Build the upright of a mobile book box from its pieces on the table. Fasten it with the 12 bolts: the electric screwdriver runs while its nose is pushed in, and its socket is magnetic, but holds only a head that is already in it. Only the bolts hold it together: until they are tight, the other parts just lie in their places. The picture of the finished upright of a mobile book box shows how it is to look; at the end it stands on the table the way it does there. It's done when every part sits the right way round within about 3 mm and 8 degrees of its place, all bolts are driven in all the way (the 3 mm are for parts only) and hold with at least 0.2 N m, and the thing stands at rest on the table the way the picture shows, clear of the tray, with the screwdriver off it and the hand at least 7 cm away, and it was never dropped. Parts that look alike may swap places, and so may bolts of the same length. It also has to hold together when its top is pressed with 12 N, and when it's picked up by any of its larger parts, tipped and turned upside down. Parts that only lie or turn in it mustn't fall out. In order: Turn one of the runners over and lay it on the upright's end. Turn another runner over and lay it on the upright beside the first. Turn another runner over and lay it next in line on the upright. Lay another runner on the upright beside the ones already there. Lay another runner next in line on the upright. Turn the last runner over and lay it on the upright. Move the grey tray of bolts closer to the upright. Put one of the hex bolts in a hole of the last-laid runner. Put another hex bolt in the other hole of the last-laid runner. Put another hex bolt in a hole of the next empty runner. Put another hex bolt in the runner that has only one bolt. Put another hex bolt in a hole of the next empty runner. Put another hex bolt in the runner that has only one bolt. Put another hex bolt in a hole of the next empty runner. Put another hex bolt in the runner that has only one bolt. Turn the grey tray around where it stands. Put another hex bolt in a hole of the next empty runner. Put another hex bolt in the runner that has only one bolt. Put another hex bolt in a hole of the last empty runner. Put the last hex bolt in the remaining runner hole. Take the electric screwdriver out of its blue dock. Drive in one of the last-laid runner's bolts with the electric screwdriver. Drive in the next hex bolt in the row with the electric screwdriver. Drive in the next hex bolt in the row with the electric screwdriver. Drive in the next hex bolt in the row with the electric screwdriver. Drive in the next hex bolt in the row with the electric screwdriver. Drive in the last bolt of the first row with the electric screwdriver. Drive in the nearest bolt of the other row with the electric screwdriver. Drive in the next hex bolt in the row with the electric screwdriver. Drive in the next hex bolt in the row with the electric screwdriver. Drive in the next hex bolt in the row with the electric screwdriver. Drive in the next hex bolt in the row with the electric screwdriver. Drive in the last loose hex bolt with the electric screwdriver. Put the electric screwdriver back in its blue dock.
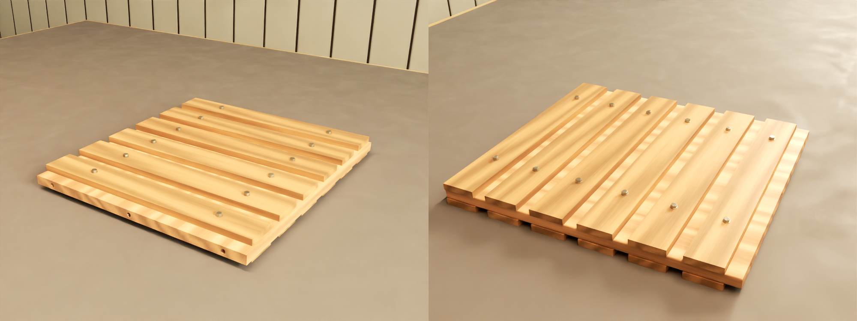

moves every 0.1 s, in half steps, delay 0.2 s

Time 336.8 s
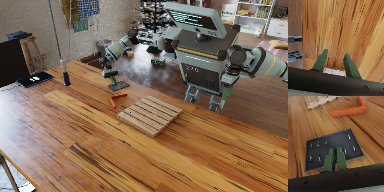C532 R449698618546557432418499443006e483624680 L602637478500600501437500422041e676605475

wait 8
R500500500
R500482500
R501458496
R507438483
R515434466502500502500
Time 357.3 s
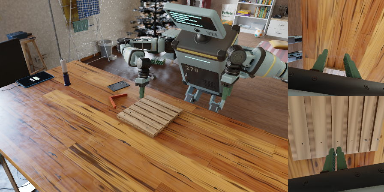C532 R501683545490596476462474411006e466626623 L602637478500600501437500422041e675605475

R547496421522486522500e545480350
R549494422524486523500
R552492420524486523500
R549494422524486523500
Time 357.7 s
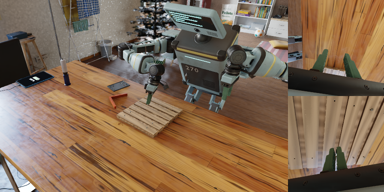C532 R511682528474596490476484404006e475622590 L602637478500600501437500422041e676605475

R539494434525486521500
R529498453523488519500e574478422
R526504460516492513500e564474443
R525512462507496505500
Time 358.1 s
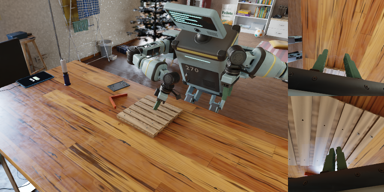C532 R520681514460591505487499401006e492619568 L602637478500600501437501422041e676605475

R518524471504498501500
R512532482
R506526491
R502520498
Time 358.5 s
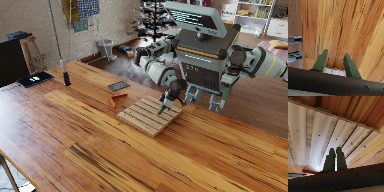C532 R524686507457590508488504401006e500620561 L602637478500600501437501422041e676604476

R500510500
hold
hold
hold
